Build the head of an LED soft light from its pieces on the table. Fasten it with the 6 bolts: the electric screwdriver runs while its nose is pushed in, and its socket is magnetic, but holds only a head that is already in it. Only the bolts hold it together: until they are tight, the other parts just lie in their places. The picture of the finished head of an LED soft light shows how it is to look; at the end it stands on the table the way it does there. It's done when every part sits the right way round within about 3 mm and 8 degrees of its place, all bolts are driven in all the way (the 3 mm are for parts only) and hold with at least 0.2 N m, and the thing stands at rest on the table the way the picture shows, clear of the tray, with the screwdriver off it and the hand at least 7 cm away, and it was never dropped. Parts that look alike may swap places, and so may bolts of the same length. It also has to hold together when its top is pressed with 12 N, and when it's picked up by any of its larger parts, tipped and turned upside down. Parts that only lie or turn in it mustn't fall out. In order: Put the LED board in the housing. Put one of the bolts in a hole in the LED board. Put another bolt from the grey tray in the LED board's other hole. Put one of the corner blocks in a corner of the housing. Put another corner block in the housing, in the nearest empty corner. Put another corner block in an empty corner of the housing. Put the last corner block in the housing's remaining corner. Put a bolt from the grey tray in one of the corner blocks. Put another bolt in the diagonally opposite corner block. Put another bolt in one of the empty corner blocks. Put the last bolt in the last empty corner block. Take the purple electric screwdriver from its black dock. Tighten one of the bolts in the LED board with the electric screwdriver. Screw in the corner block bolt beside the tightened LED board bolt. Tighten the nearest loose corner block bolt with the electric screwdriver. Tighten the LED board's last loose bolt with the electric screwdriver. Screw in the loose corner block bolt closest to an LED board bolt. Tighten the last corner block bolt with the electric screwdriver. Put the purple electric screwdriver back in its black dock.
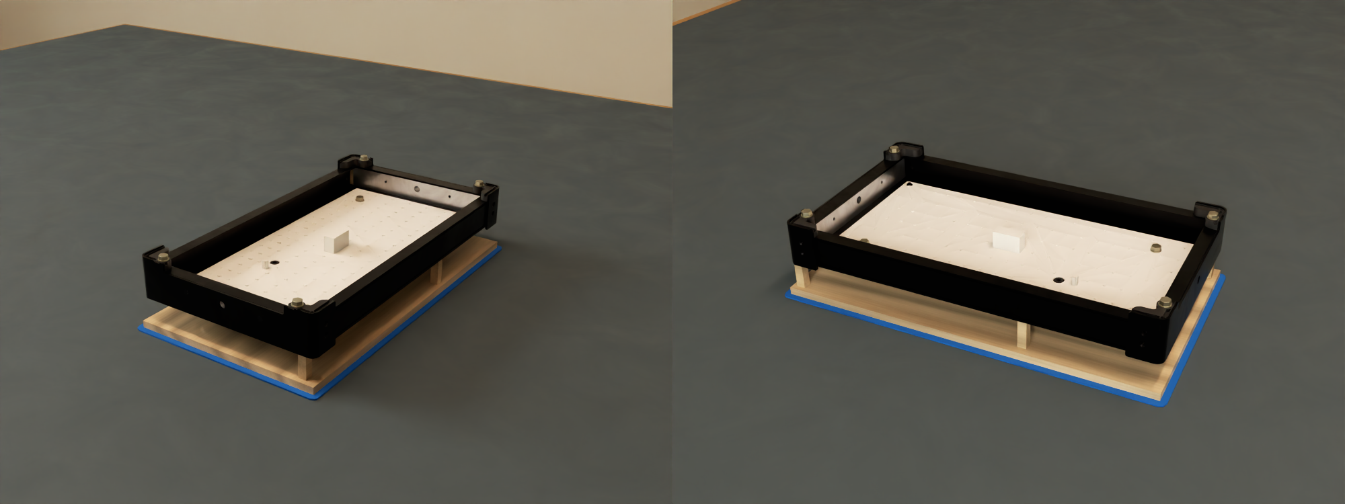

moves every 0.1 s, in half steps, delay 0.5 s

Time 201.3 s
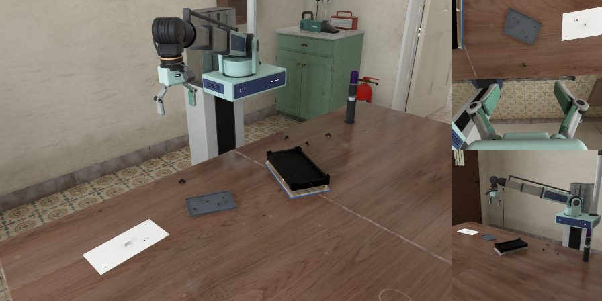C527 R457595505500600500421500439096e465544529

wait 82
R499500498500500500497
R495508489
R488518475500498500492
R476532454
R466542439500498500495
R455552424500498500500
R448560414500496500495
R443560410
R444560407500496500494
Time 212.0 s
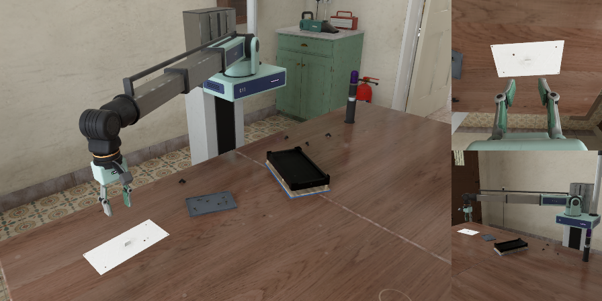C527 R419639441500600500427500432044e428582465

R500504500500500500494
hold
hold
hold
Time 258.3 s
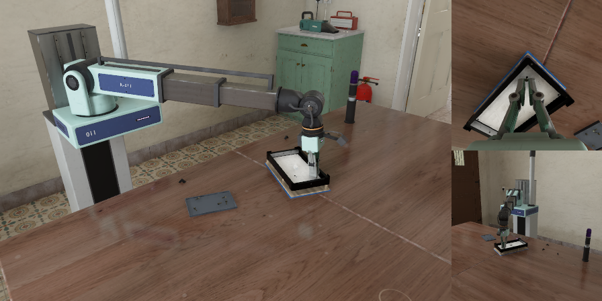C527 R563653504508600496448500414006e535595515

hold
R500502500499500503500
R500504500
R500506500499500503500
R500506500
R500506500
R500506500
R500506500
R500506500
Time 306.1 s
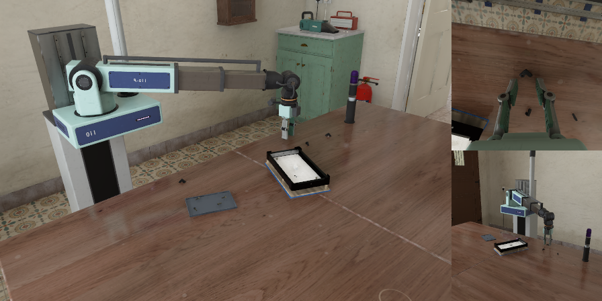C527 R556661598500600500568500573036e531601594

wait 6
R500500500500500500503
R498502501500502500503
R496506502500506500503
R495510503500508500496
R495512503500510500495
R495510503500508500500
R496508502
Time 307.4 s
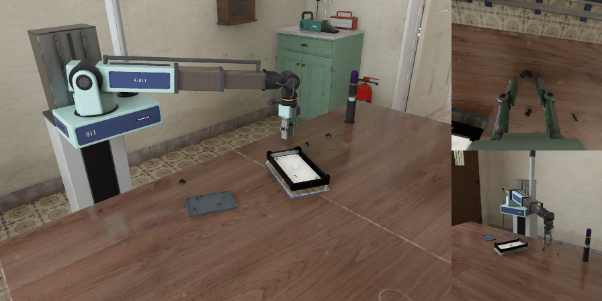C527 R556661598500600500569500573039e531601594

R496506500
R497506499501502502500
hold
R500504500
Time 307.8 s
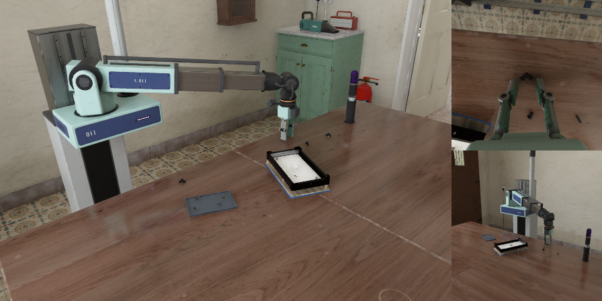C527 R555663598500600500573500569034e530602595

R500500500500500500500
hold
hold
hold
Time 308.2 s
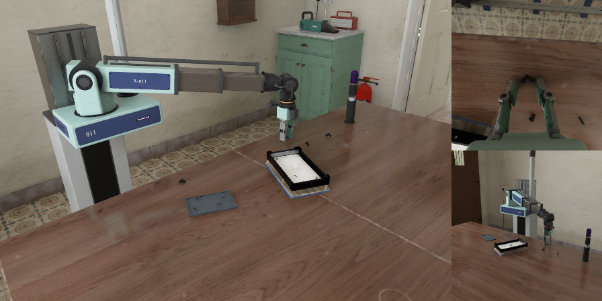C527 R555663598500600500573500568034e530603595

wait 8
R500498500500500500466
hold
hold
hold
hold
hold
hold
hold
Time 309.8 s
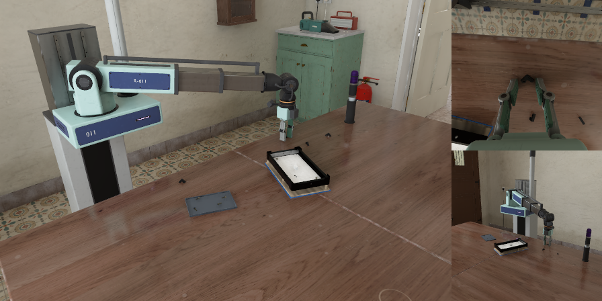C527 R555663598500600500573500568034e530603595

hold
hold
hold
hold
hold
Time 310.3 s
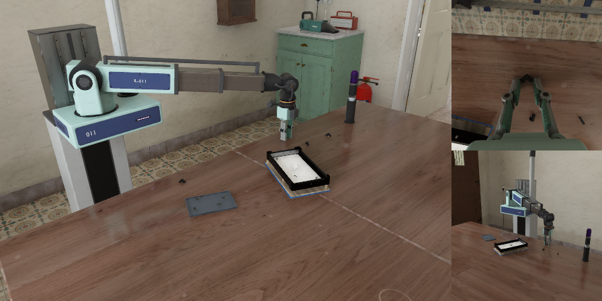C527 R555663598500600500573500568025e530603595

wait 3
R501486502
R500468500
R499450485500512500500
R500442462500526500500
R502440435500546500500
R503442414500560500500
R504446398500572500500
R503452390500576500500
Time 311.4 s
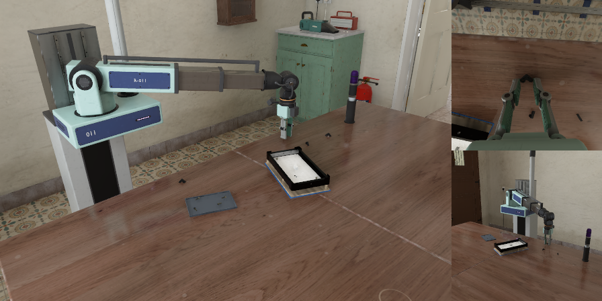C527 R555659598500600500574500567025e530599594

R504460385500578500500
R506470384498580501500
R507482386498578501500
R506492393498574501500
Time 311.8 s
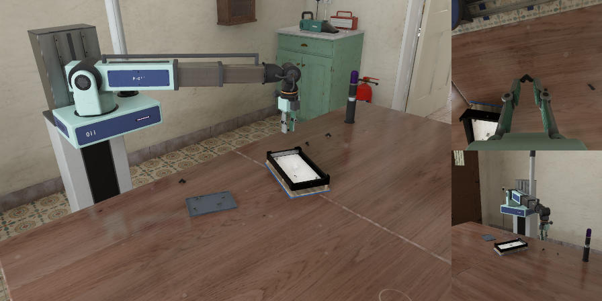C527 R555648584500600501592500540025e530590582

R503498405500564500500
R503500419500556500500
R502508444500540500500
R502518468498524501500
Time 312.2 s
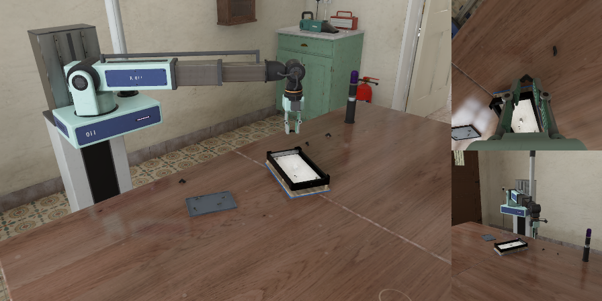C527 R556642564500600501600500493025e531585565

R501518488
hold
hold
hold
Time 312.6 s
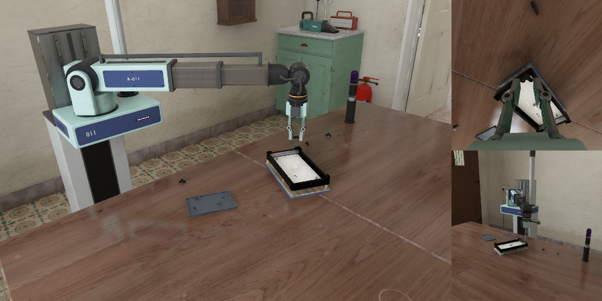C527 R556642549500600501591500458025e531585552

hold
hold
hold
hold
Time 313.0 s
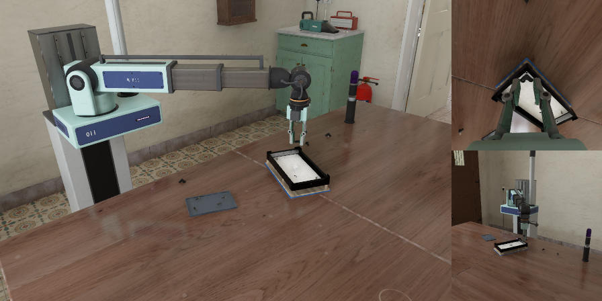C527 R557645548500600500589500455025e532587551

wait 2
R500502500
R500504500500502500500
R501508497
R501510497500504500500
R499512498500504500500
R499514498500504500500
R499514498500504500500
R501514497
R499512498500504500500
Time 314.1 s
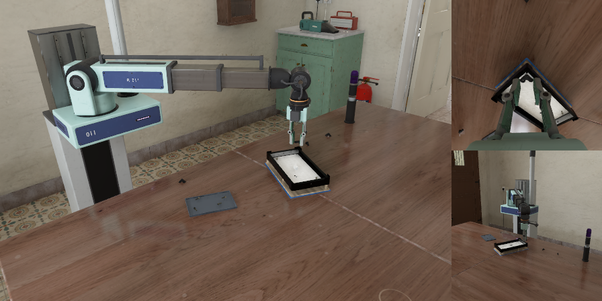C527 R557645548500600500589500454025e532588551

R498512501
R498512501
R498512501
R500510500
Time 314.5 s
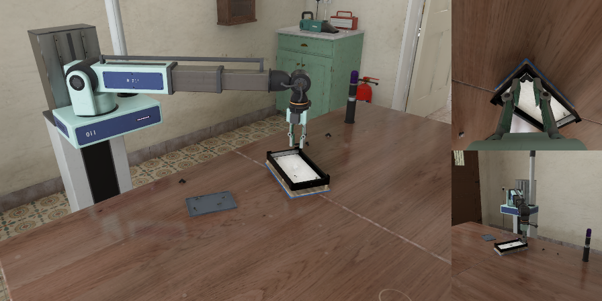C527 R557648547500600500588500452025e532590550

R500508500
R500508500
hold
R500506500
